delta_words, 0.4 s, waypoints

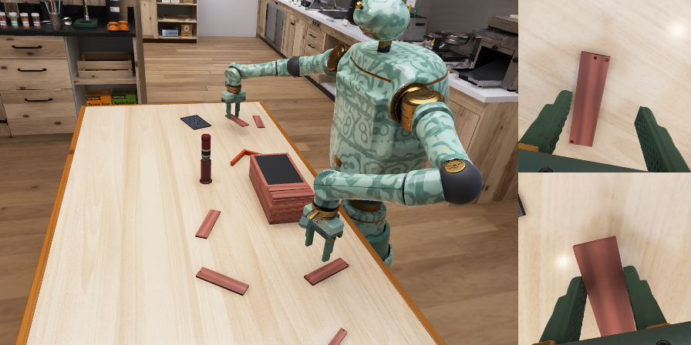R -73 744 1791, 0 100 0, 78 0 62, 37. L 214 724 833, 0 100 -1, -55 1 84, 61. Base. Camera 1575, 4 51 86, 100 -7 0

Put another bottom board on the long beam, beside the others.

R right 0 tipaway 0 close 3 L right 7 down 13 near 16 tipaway 1 ccw 2 open 3 B500500500
